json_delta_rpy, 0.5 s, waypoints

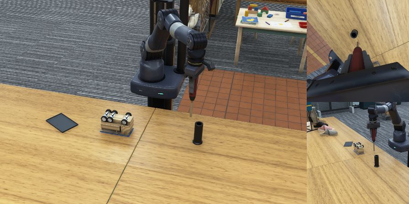R 548 328 290, 0 -2 -100, 97 -22 0, 29. Base. Camera 2003 548 1120, -82 -23 -53, -27 96 1

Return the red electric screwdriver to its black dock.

{"arm": {"position": {"x": -1.2, "y": 41.2, "z": -40.0}, "rotation": {"roll": 0.3, "pitch": 0.0, "yaw": 0.2}, "grip": 0.00}, "base": {"forward": 0.0, "left": -0.4, "turn_left": 0.0}}
